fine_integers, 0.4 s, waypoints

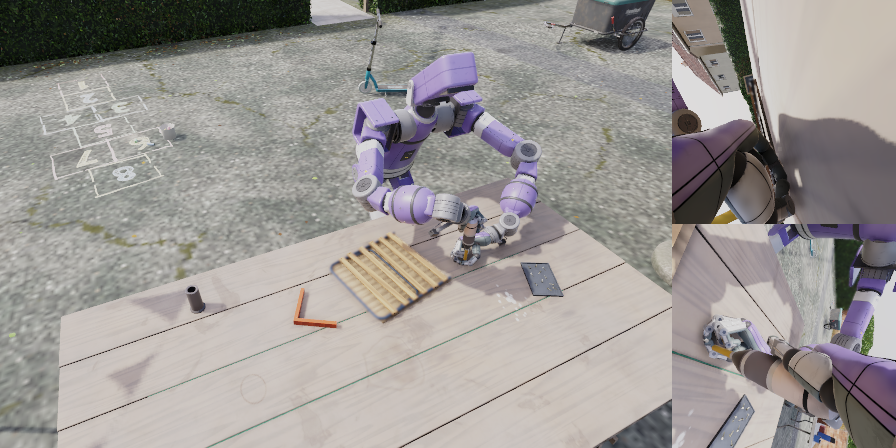R 623 -94 192, 53 58 -62, -81 57 -16, 0, tips 70 93 79, 21 48 93, 5 42 78, -13 44 53. L 563 -100 5, 54 -71 -46, 80 60 0, 0, tips 18 -41 106, 19 -53 107, 6 -44 68, -10 -42 61. Base. Camera 1320 -912 1063, -70 31 -64, 42 91 -1
62298,-9432,19219,-11193,19651,3296,0,6969,9316,7917,2142,4773,9257,471,4169,7758,-1295,4449,5324,56294,-9960,491,9318,18769,-5703,0,1775,-4092,10586,1900,-5333,10712,649,-4353,6796,-986,-4170,6050,0,0,0

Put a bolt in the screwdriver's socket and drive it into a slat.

62009,-9665,18845,-11218,19707,3291,0,6461,9543,8065,2149,4531,8663,484,4241,7133,-1219,4555,5041,56301,-9957,392,9316,18763,-5701,0,1791,-4151,10497,1902,-5261,10672,645,-4363,6819,-985,-4169,6057,-1,0,0
